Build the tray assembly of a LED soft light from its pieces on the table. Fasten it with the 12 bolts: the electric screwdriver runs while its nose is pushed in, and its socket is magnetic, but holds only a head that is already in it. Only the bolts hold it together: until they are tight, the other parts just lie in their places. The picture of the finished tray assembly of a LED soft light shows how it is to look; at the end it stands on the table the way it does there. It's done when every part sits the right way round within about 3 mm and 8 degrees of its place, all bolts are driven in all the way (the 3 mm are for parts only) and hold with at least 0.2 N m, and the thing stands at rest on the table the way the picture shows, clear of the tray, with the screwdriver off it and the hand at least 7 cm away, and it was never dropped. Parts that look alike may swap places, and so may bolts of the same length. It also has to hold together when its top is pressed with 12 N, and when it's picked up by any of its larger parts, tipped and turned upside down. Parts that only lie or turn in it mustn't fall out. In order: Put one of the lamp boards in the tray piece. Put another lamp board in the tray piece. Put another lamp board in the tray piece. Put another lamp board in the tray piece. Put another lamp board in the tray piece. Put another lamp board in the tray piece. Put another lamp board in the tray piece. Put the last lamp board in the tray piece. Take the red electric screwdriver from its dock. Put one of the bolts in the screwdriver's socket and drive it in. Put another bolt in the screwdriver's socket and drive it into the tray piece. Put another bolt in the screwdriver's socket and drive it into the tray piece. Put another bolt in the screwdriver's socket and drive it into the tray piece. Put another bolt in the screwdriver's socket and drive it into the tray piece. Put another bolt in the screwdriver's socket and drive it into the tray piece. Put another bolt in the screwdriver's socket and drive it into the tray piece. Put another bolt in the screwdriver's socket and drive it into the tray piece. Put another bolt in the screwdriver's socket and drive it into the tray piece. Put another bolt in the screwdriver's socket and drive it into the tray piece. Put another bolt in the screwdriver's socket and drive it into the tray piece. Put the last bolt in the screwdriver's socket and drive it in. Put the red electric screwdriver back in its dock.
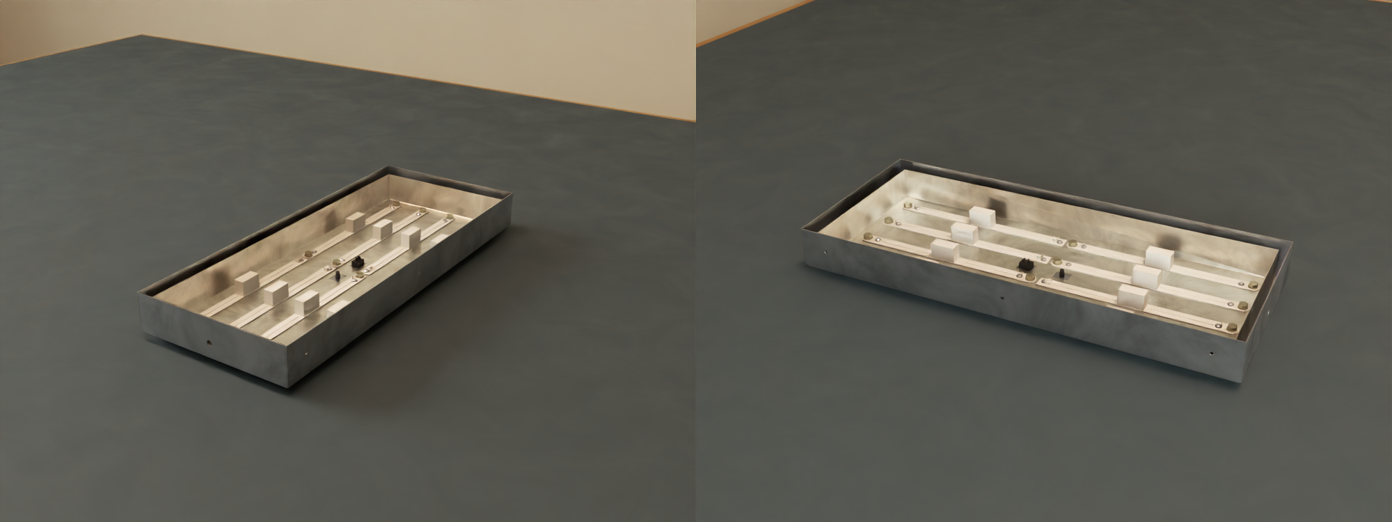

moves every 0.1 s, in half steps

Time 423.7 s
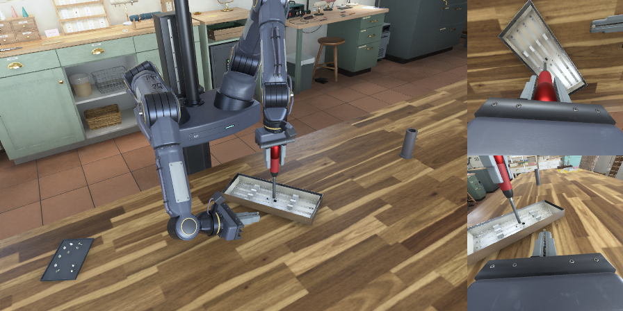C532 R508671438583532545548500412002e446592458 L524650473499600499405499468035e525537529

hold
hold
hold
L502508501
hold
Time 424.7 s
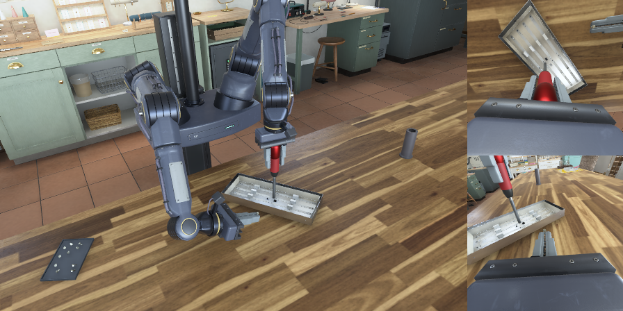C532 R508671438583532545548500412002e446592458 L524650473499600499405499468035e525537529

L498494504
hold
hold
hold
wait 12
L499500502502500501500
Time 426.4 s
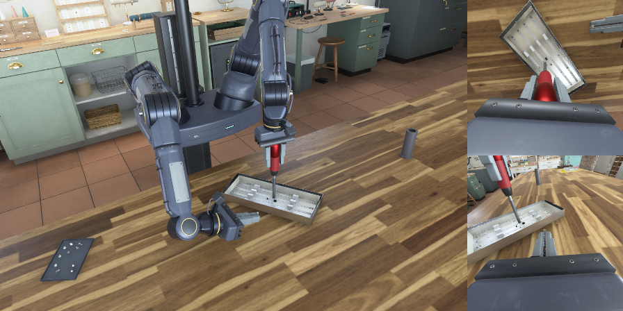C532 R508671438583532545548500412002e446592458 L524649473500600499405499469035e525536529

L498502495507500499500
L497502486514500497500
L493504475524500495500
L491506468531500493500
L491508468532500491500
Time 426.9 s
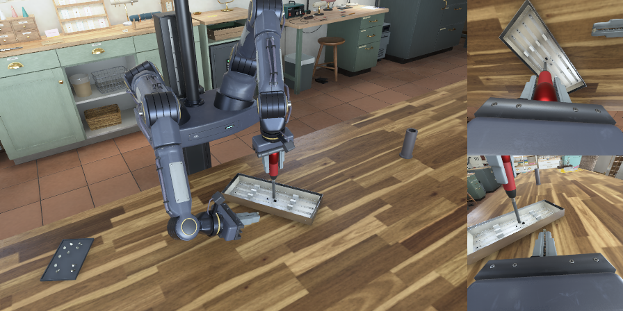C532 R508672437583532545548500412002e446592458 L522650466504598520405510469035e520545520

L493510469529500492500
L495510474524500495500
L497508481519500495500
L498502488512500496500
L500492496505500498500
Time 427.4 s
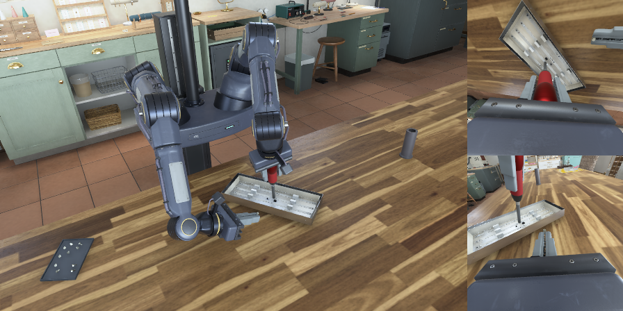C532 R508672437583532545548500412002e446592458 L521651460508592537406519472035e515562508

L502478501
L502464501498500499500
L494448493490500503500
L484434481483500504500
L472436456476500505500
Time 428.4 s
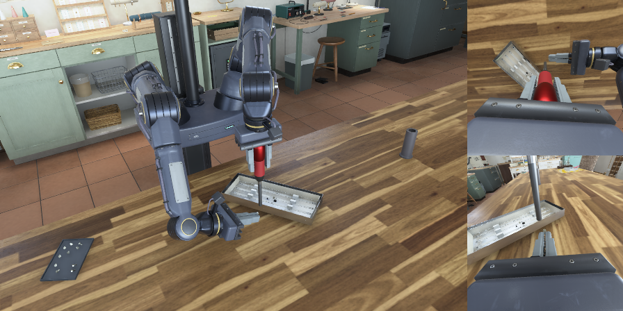C532 R508671438583532545548500412002e446592458 L510629439500600503405501468035e513552513

L489502478490500503500
L497514492496500500500
L500510500
hold
hold
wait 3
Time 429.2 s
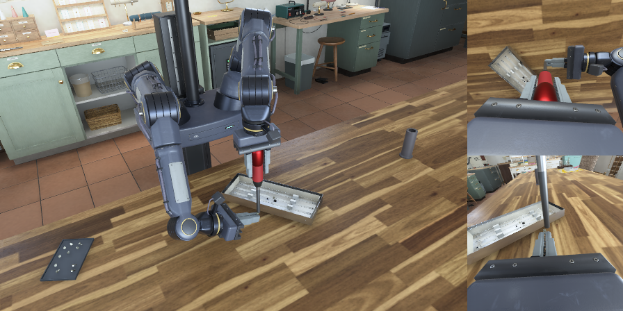C532 R508672438583532545548500412002e446592458 L509631436500600499405500468035e512553512

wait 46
L500498504
L498502510
L498502510
L500502506502500501500
L500502504
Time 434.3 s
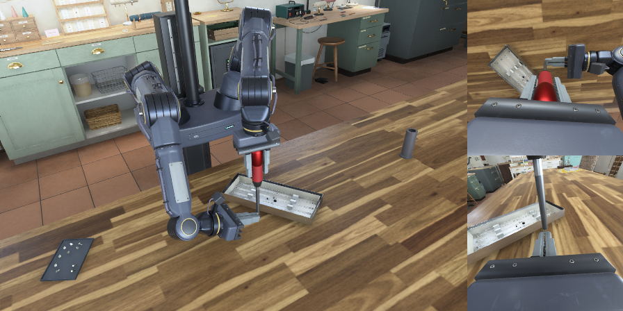C532 R508671438583532545548500412002e446592458 L509632437500600500405500468035e512553513

R499498502 L498502504
L498500504498508499500
L501500503498520499500
L501500503500538500500
L504500502500558500500
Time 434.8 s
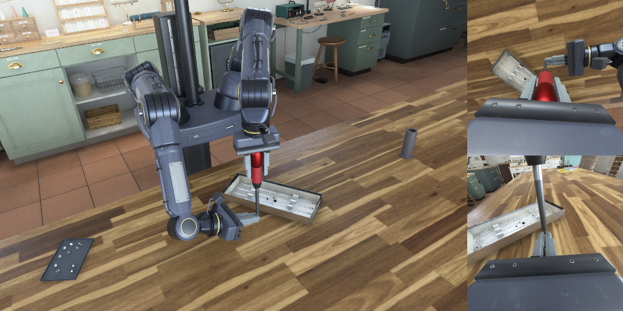C532 R508672438583532545548500412002e446592458 L509633437499600500401499483035e513553512

L503500503500574500500
L501500503500586500500
L498498504498592499500
L497498503498592499500
L497496501500590500500
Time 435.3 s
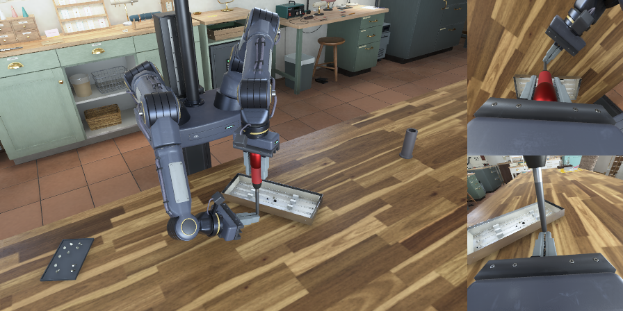C532 R508672437583532545548500412002e446592458 L509634437499600500414499551035e517554512

L499498502500586500500
L501498503499554502500
L501496503497510501500
L501496503498470499500
L501496503500440500500
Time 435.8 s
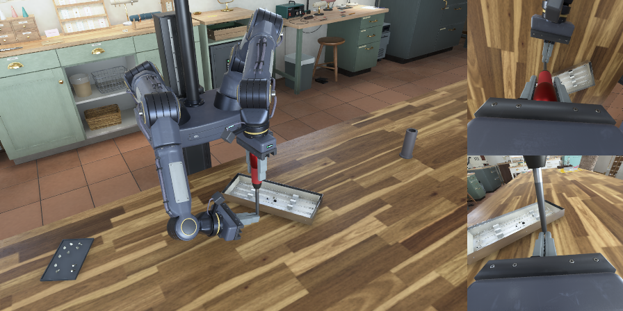C532 R508671437583532545548500412001e446592458 L509634437500600500440499580035e519554512

L501498503500422500500
L499498502498414499500
L499498502498410499500
L501498503500410500500
L501498503500410500500
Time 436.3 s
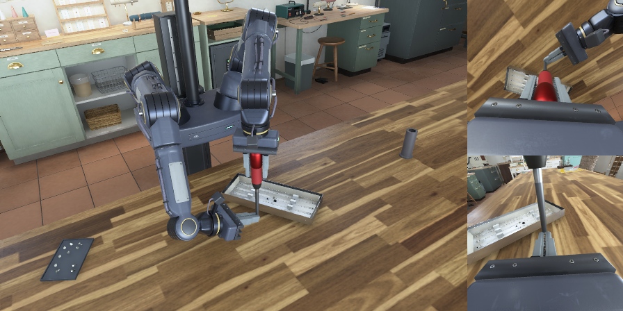C532 R508672437583532545548500412002e446592458 L509634437499600500401499514035e515554512

L502498505498412499500
L500498504499434497500
L500496504501468498500
L501496503
L501496503
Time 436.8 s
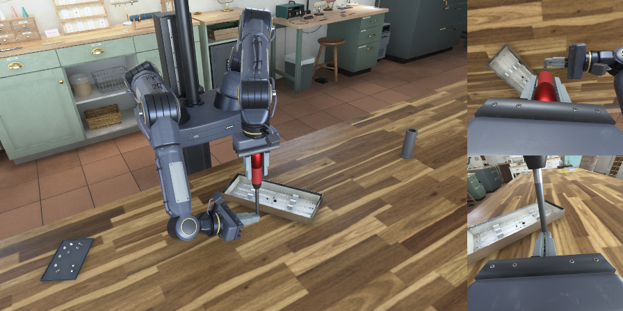C532 R508671438583532546548500412001e446592458 L508634437499600500405499468035e512553512

hold
hold
hold
hold
L501494503
L501492503
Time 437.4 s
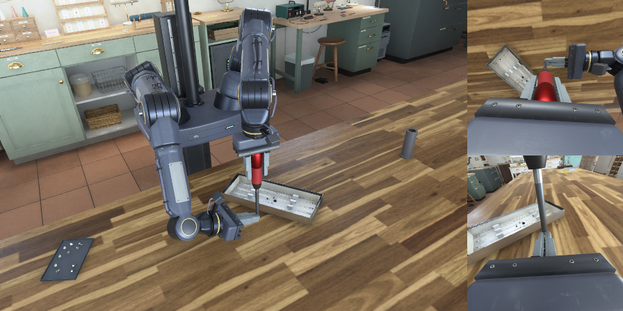C532 R508671438583532546548500412001e446592458 L508634437499600500405499468035e512553512

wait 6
L501496503
hold
hold
L500496504
hold
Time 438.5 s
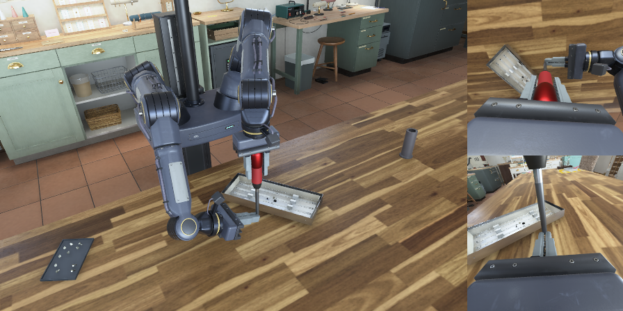C532 R508671437583532545548500412002e446592458 L508634437499600500405499468035e512553512

hold
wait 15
L501498503
R501500503499500502514
R501498503499500502509
hold
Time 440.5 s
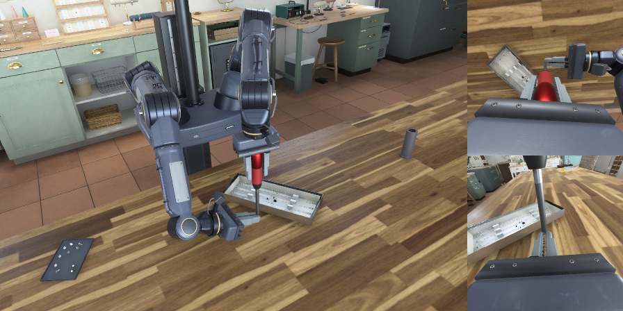C532 R508672438583533545548500412012e446591458 L509634437500600500405500468035e512553512

hold
hold
L500486504
L503474510
L510478534
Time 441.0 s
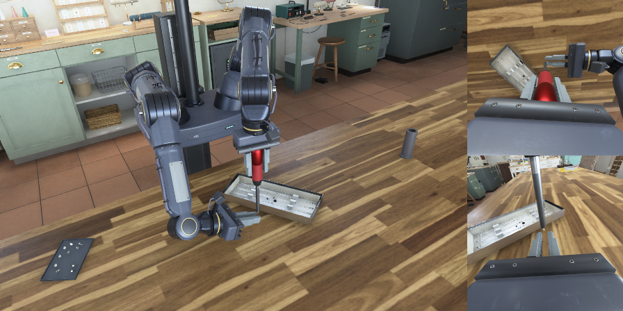C532 R508671437583533545548500412011e446591458 L509631438500600500405500468035e512552513

R497498503500502500500 L521496565
R486498498498508504503 L531510588
R470498494496514509500 L534516596
R444500488493524517500e486446503 L531516593
R421502483493536523500 L529516587
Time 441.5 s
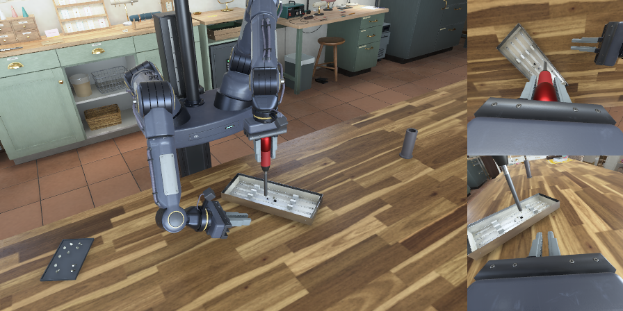C532 R499672435585541532535501406013e444584458 L517635461500600500405500468035e519537527

R404500481492544529503 L520522562
R394500479493550534495e476416516 L514532536
R393496476496550535500 L507538516
R394494474500550537500 L502538505
R389496476504552538500 L499526502
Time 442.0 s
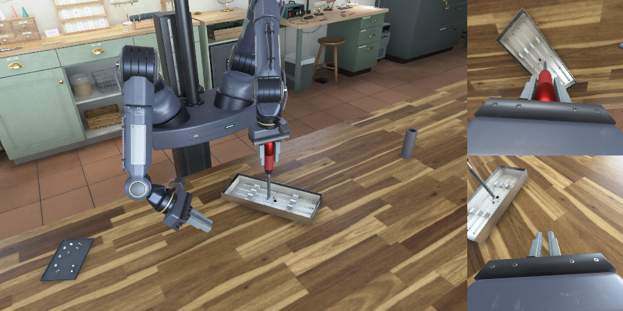C532 R474671429576565496494502400012e437562462 L519644468500600500405500468035e521536528

R385502481506554537500e497450524 L499512502
R384502483510554534500 L501504503
R382500482514554536500 L501502503
R387500480519552534500e516480519 L499500502
R385500479521554532500
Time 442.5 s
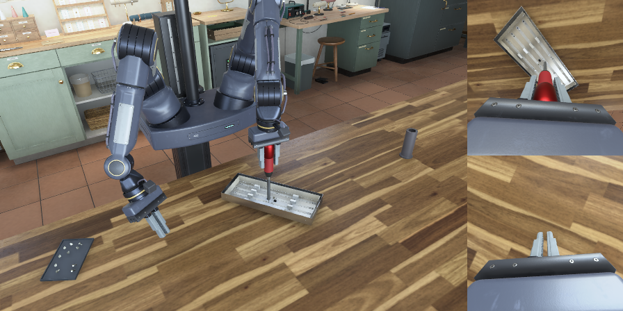C532 R440672423539589475441502419008e437552468 L519646468500600500405500468035e521537527

R389498476525554529500
R391498477527556528500e545528497
R391502477529554525500
R390502479530554521500
R389504481532554517500e514578465
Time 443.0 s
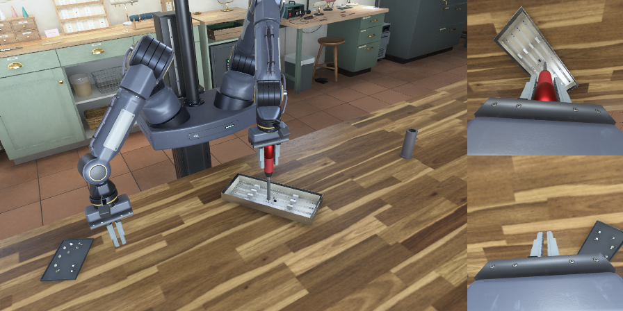C532 R410673416507599489409502459008e444560466 L519646468500600500405500468035e521537527

R395504481530554512500
R398502480525552508500
R396502479519554506500
R397504478511554505500
R401508477506550502500e425558472
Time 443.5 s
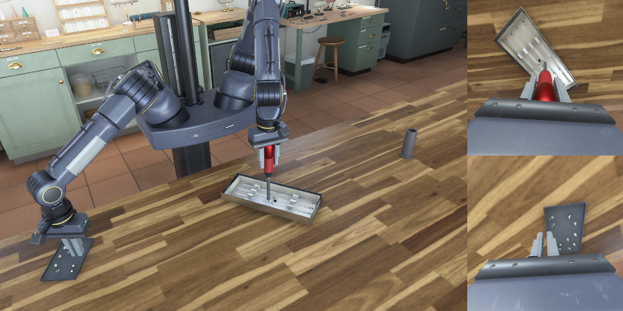C532 R382674409500600506400500507008e433578456 L519646468500600500405500468035e521537527

R412512482502542501500
R437516490498530499500
R463522496497518501500
R489528500
R502522501
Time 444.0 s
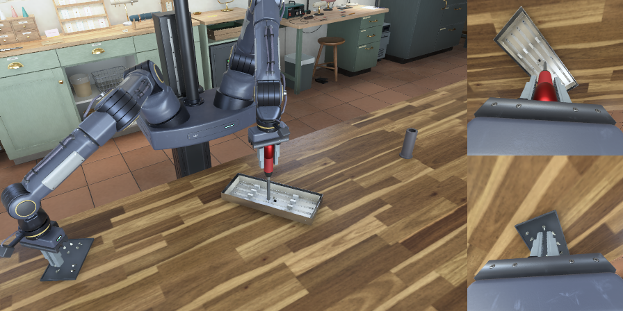C532 R370680407502600507404500526008e420587453 L519646468500600500405500468035e521537527

R501508503498500499500
R501498503
hold
hold
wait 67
R501500503
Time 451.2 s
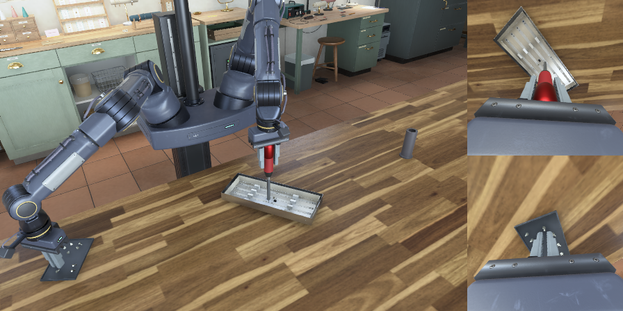C532 R370681407502600506404500526008e420588453 L519646468500600500405500468035e521537527

R501508503
R501514503
R501512503 L503500503
R501510503
R499506502 L502500505
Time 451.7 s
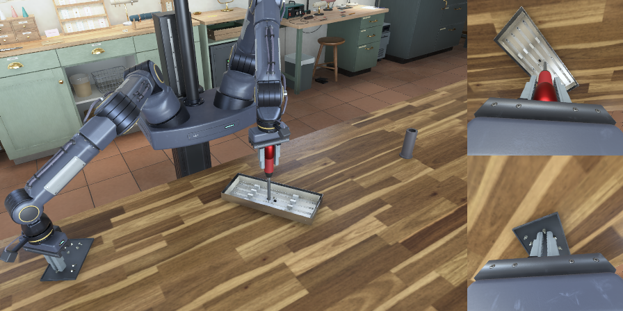C532 R370685407502600506404500526008e420590452 L519647468500600500405500468035e522537526

R499504502 L500500504
L499502502
hold
L500500500
hold
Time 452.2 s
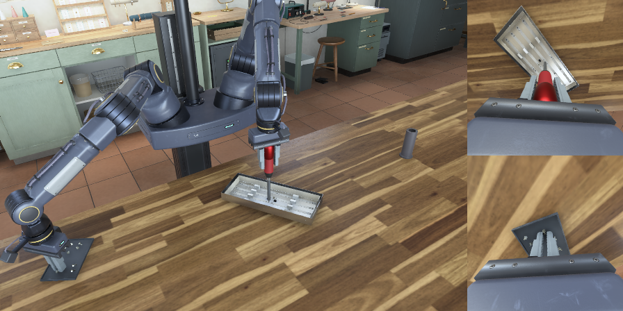C532 R370685407502600506404500526008e419590452 L519647468500600501405500468035e521537526

hold
hold
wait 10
L501498503
R501498503500500500492 L501494503
L500494500
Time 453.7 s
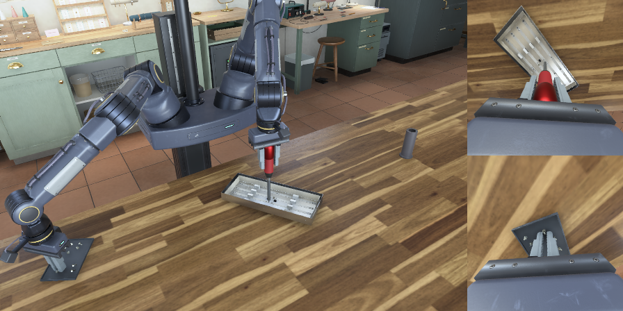C532 R370685407502600506404500526008e419590452 L519647468500600501405500468035e522537526

hold
L499496502
hold
hold
hold
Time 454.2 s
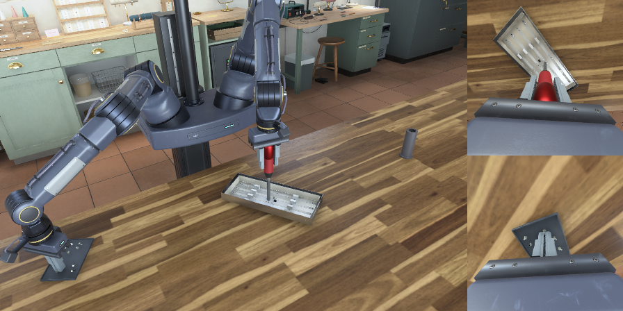C532 R370685407502600506404500526002e420590452 L519647467500600500405500468035e521537526

hold
L501498503
L500500504
hold
L501500503
L499500502
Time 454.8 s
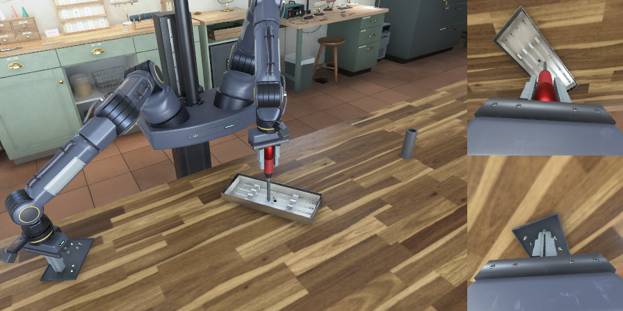C532 R370685407502600506404500526002e420590452 L519647468500600500405500468035e521537526

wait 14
L501498503
hold
L502500501
L502502501
L501502503
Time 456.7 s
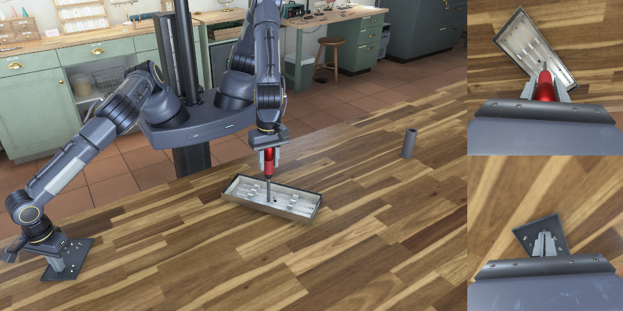C532 R370685407502600506404500526002e419590452 L519648467500600500405500468035e521538526

L500502504
hold
L501502503499500502500
hold
hold
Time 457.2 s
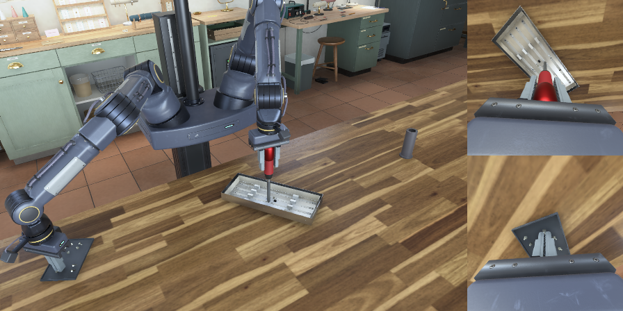C532 R370685407502600506404500526002e419590452 L519648467499600500405499468035e522538526

hold
hold
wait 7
L498500506
hold
L497500507
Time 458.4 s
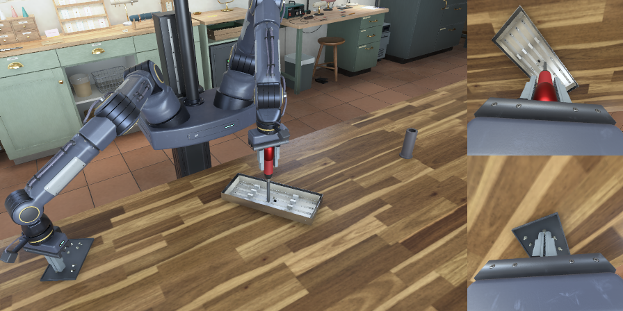C532 R370685407502600506404500526002e419590452 L519648468499600500405499468035e522537526

L500500506
hold
hold
L501500503
L502502501
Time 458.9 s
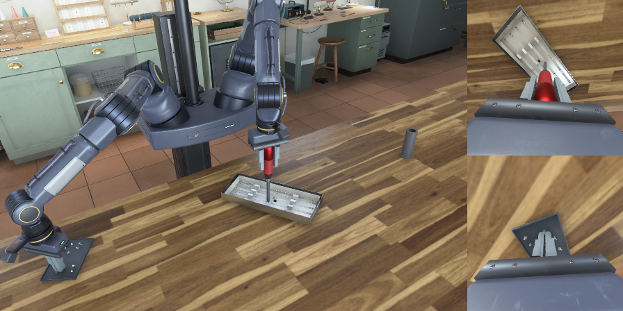C532 R370685407502600506404500526002e419590452 L519648468499600500405499468035e522537526

hold
hold
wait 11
L502500501
L506500500
hold
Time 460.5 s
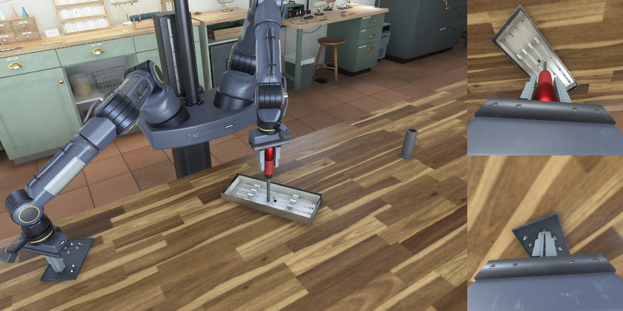C532 R370685407502600506404500526002e419590452 L519648468499600500405499468035e522538526

L506500502
hold
hold
hold
L499500502
hold
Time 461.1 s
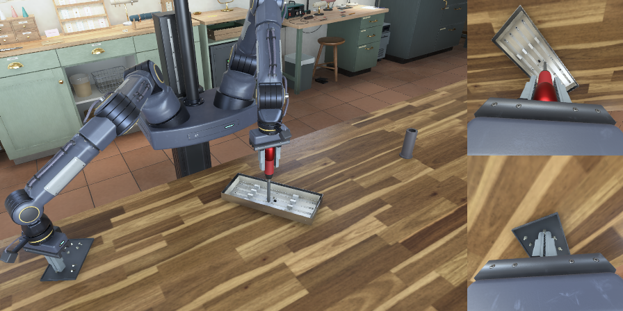C532 R370685407502600506404500526002e419590452 L519648468499600500405499468035e523538526

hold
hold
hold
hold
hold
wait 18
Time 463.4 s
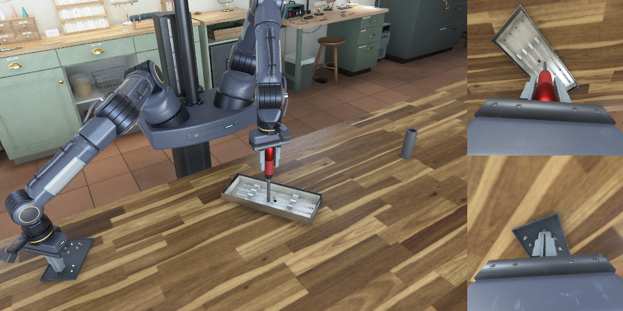C532 R370685407502600506404500526002e419590452 L519648468499600500405499468035e522538526

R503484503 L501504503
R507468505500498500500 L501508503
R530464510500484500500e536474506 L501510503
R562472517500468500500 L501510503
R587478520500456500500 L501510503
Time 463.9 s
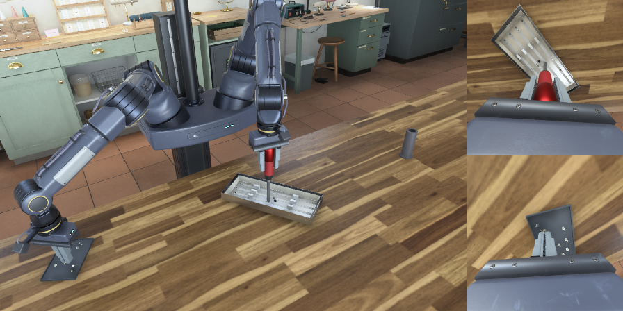C532 R379678409501600506401500511002e427584454 L519649468499600500405499468035e522538525

R597484522496450500500
R600488525490450498500
R603488529484450496500e567440536
R605490528477448493500 L501508503
R604492525472448489500 L501510503
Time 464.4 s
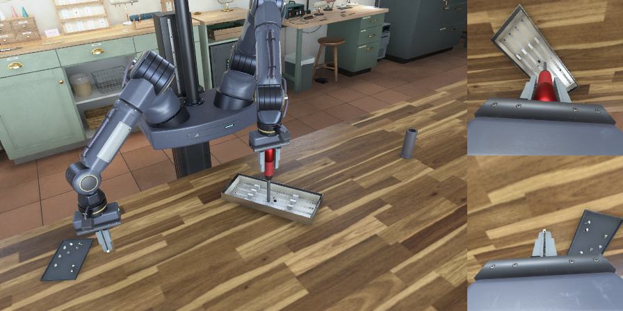C532 R406676416505600492407501464002e444568462 L519649468499600500405499468035e522538525

R605490523469448485500e497428533
R610488521469448481500 L499510502
R609488523472448478500
R609490523473446476500e458466507
R615492525475444472500
